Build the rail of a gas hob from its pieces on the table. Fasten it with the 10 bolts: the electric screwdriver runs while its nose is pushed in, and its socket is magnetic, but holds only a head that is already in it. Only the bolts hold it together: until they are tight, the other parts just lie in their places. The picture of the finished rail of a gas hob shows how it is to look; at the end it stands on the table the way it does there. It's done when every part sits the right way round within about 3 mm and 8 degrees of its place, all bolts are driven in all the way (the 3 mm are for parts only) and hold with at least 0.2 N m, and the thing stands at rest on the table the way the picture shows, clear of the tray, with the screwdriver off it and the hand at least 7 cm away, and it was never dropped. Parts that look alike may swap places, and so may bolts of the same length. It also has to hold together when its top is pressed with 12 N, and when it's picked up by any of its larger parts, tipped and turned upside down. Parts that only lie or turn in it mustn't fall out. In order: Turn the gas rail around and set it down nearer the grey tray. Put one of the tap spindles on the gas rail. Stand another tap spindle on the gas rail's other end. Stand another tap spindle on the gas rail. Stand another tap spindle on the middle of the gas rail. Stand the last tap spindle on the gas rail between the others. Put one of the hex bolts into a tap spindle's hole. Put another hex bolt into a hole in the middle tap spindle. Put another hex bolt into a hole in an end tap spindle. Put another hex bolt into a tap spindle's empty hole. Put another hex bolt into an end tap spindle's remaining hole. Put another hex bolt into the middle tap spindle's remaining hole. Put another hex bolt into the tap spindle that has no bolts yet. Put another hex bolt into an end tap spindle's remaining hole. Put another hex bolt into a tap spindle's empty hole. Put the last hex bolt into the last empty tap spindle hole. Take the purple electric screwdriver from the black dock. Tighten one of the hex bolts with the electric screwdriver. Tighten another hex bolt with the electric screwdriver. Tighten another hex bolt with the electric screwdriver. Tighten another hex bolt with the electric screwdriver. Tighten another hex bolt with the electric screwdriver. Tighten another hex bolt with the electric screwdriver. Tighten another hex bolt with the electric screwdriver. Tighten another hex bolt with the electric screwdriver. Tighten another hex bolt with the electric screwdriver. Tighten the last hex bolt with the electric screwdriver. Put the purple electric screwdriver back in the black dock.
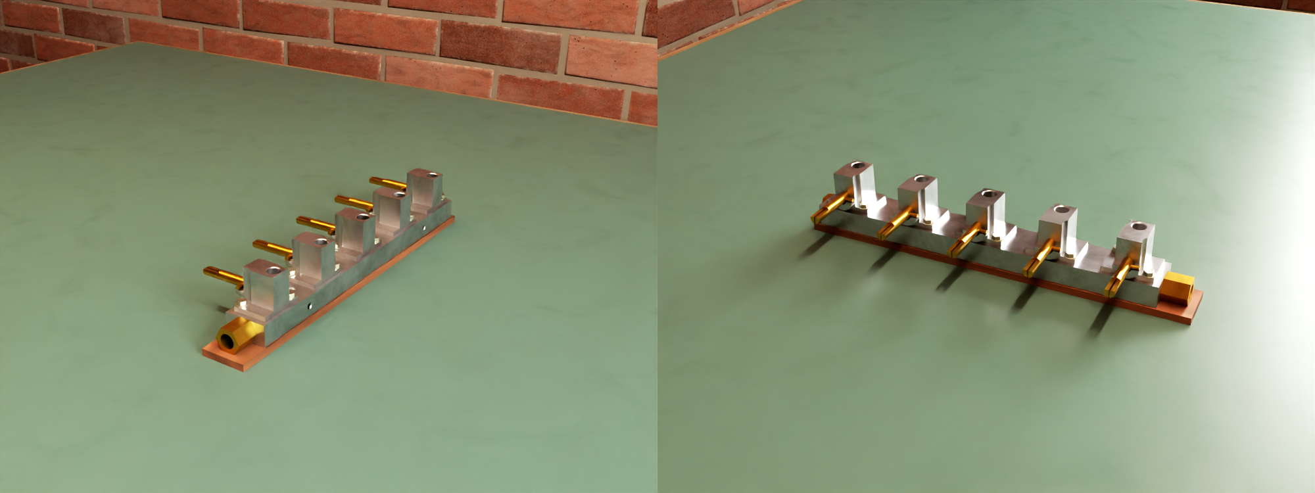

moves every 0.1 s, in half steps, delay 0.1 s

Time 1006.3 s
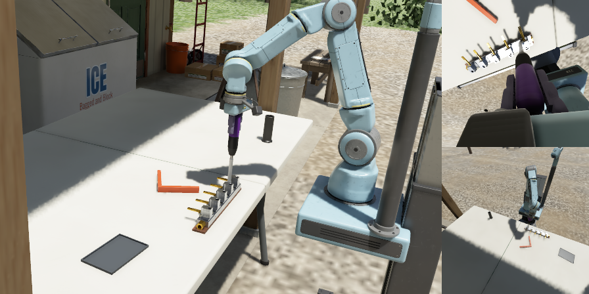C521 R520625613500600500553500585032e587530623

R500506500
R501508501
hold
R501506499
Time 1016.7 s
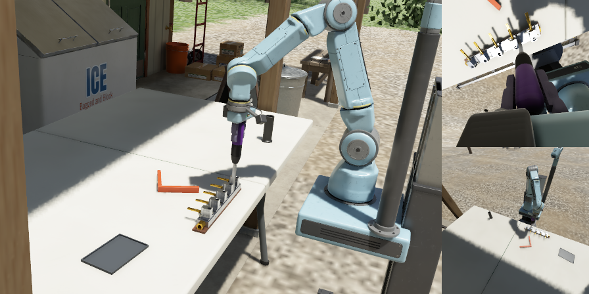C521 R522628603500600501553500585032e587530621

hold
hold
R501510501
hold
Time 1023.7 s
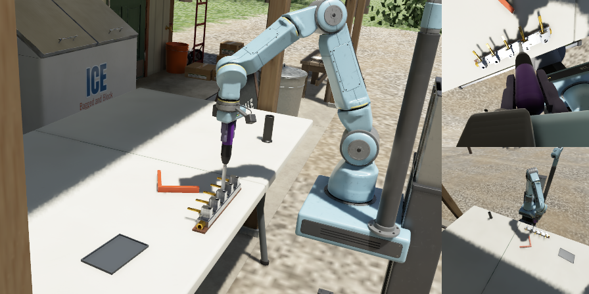C521 R515626598500600501553500585032e580532621

R499510501
hold
hold
hold
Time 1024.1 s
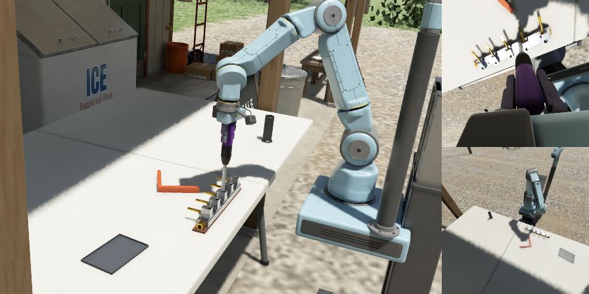C521 R514627598500600501553500585032e579533621

R501508501
R500510503
hold
R499508501
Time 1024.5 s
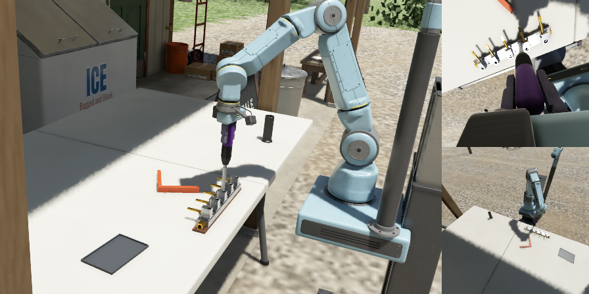C521 R515628598500600501553500585032e580533621

hold
hold
hold
hold
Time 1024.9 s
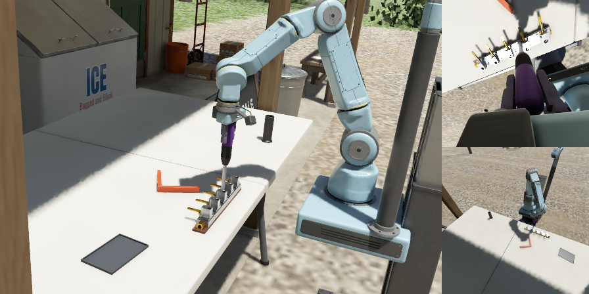C521 R514628598500600501553499585032e579533621

R499510501
hold
hold
hold
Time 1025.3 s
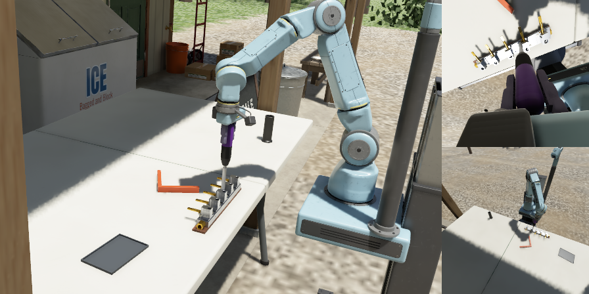C521 R514628598500600501553499585032e579533621

hold
R501508501
hold
hold
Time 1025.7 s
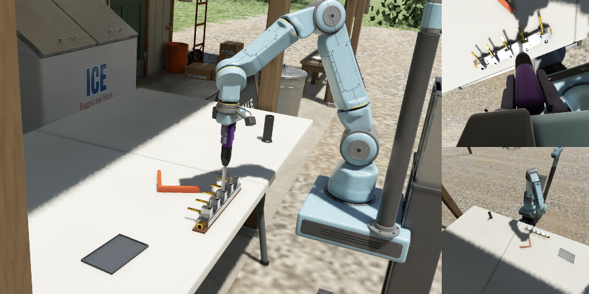C521 R515628598500600501553500585032e579533621

R499508501
hold
hold
hold
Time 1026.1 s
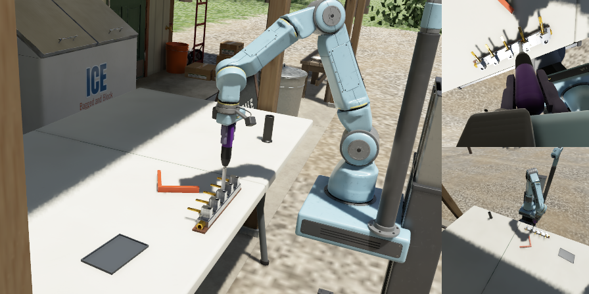C521 R514628598500600501553499585032e579533621

hold
hold
hold
hold
hold
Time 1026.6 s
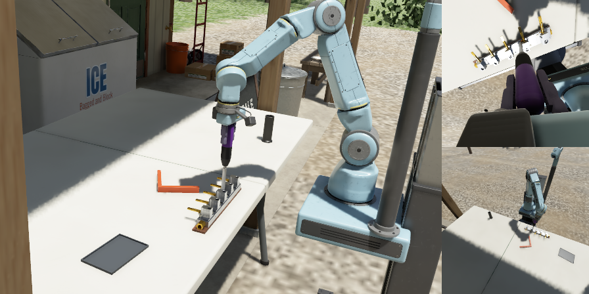C521 R514628598500600501553499585032e579533621

hold
hold
hold
hold
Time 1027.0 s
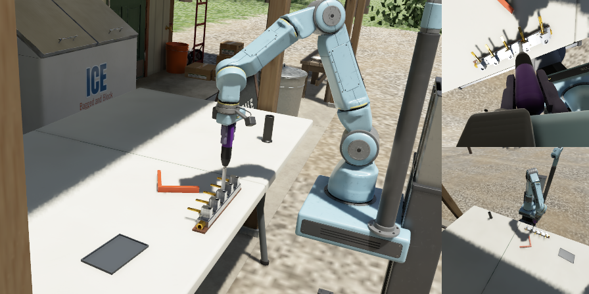C521 R514628598500600501553499585032e579533621

hold
hold
hold
hold
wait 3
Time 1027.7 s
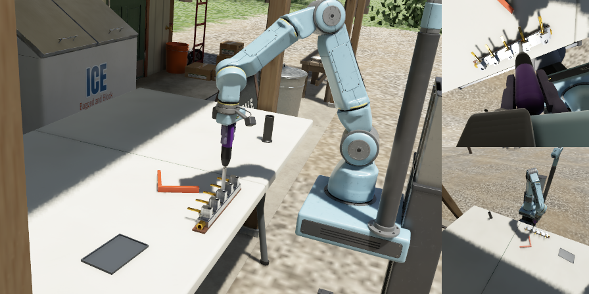C521 R514628598500600501553499585032e579533621

hold
hold
hold
hold
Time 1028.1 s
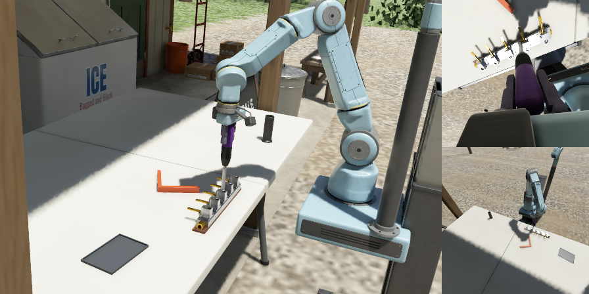C521 R514628598500600501553499585032e579533621

hold
hold
hold
hold
hold
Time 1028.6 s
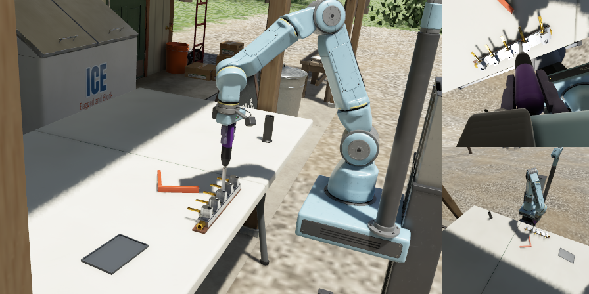C521 R514628598500600501553499585032e579533621

hold
hold
hold
hold
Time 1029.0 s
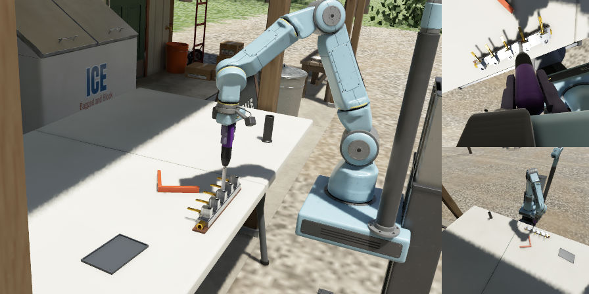C521 R514628598500600501553499585032e579533621

hold
hold
hold
hold
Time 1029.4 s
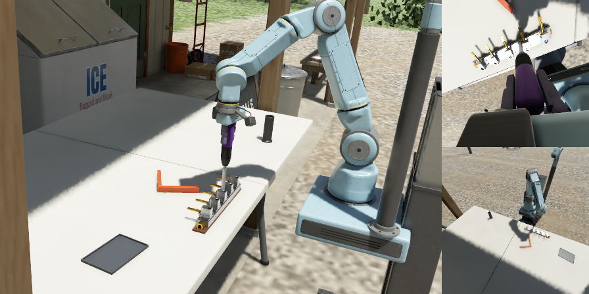C521 R514628598500600501553499585032e579533621

hold
hold
hold
hold
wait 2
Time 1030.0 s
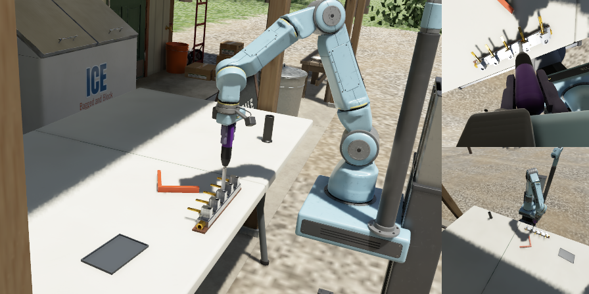C521 R514628598500600501553499585032e579533621

hold
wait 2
R501500501
R501494501
R500490500
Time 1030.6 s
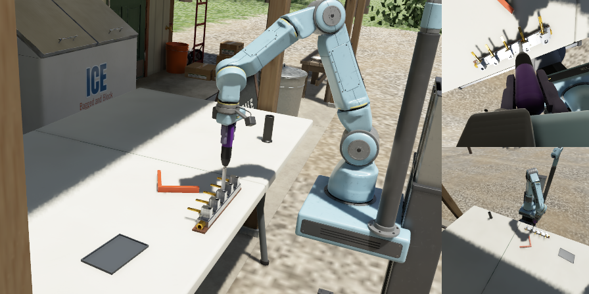C521 R514628598500600501553499585032e579533621

R500486500
R499476496
R499474490
R505480479
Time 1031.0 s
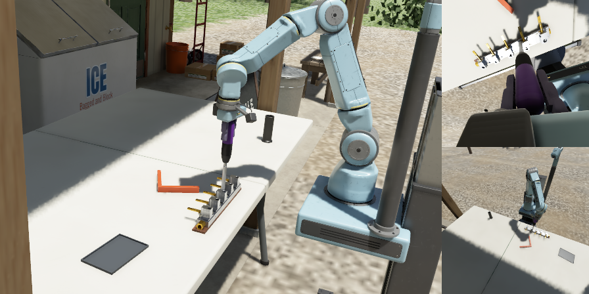C521 R514624598499600501553500585032e581532620

R513484472
R516492473
R511500477
R507506483
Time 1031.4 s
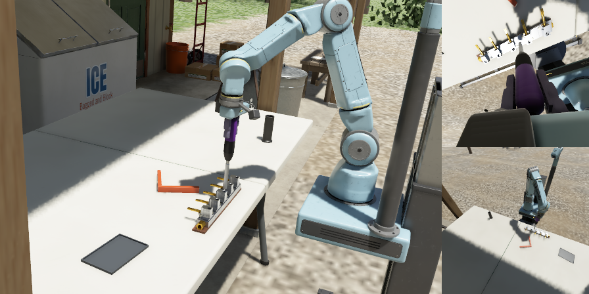C521 R516622593499600501553500585032e583531618

R502508490
R499508493
R499506496
R500502497
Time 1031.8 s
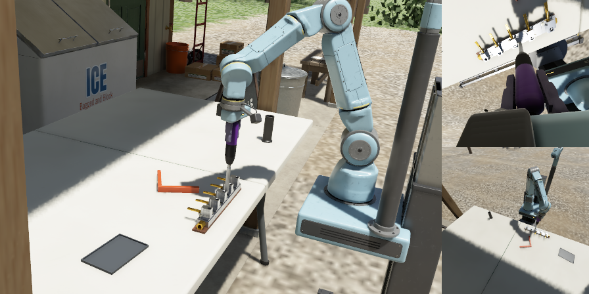C521 R517624590499600501553500585032e582531618

hold
hold
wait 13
R501502499499500499500
R500504497
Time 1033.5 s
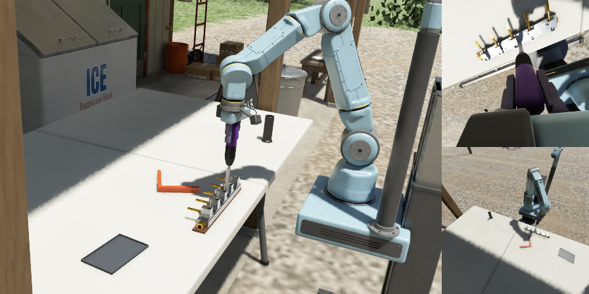C521 R517624590499600501553500585032e582531618

R499506499
R500506500
R501504501
R500506500
